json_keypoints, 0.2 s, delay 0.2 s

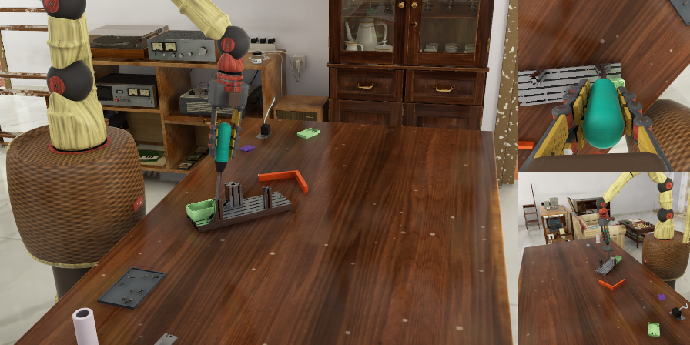R 517 -87 232, -14 -9 -99, -75 -63 17, 36. Base. Camera 1052 -1520 809, -27 88 -39, 96 27 -4
{"arm": {"points": [534.2, -76.0, 350.3, 538.1, -69.4, 227.4, 496.2, -104.7, 236.7]}, "base": [0.0, 0.0, 0.000]}

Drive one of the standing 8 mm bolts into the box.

{"arm": {"points": [532.6, -76.9, 349.8, 523.0, -81.6, 229.8, 507.9, -94.3, 233.2]}, "base": [0.0, -0.2, 0.000]}
